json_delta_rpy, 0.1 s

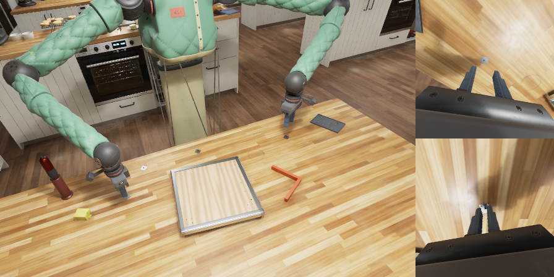R 641 -487 33, 0 0 -100, -97 -25 1, 12. L 601 314 96, 0 1 -100, 46 -89 -1, 38. Base. Camera 1390 -357 821, -74 24 -63, 36 93 -7

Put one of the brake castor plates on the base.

{"right": {"position": {"x": -0.2, "y": 0.5, "z": -2.1}}}
